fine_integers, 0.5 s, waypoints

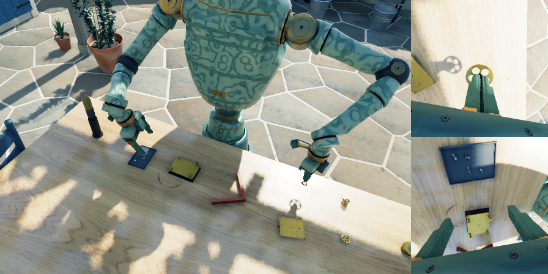R 423 -190 132, -22 32 -92, -96 -22 15, 90. L 292 426 98, 0 0 -100, -92 39 1, 2. Base. Camera 1051 320 983, -64 -26 -72, -41 91 3
42254,-19022,13155,-23005,18831,5756,8992,29245,42553,9831,17376,-26154,-98,167,0,0,0

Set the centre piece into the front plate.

42288,-19031,13132,-23006,18828,5767,8992,33777,23260,10362,21248,-23311,-223,0,2,-1,1
